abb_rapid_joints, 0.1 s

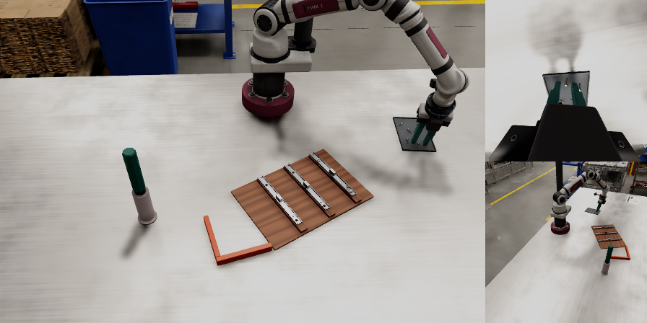R joints -56 58 74 -3 62 46, 234 424 784, -20 5 -98, -27 -96 1, 21. Camera 1082 -115 1591, -70 2 -72, 3 100 0
MoveAbsJ [-55.6,57.5,73.9,-2.8,62.3,45.7], vmax, fine, tool0;
g_MoveTo 21.2;

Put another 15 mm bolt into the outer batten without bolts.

MoveAbsJ [-55.6,58.4,73.7,-2.5,61.4,45.3], vmax, fine, tool0;
